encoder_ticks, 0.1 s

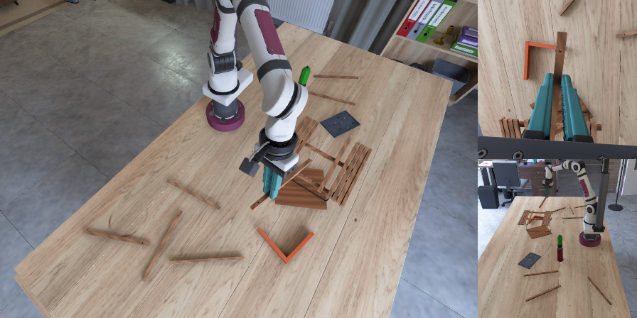R joints 37 22 88 -21 65 -131, 368 -295 254, 16 -18 -97, -96 21 -20, 10. Camera 410 -489 725, -28 41 -87, 82 57 0
2472,2296,3053,1806,2793,563,10

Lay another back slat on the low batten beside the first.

2408,2286,3088,1807,2806,587,7
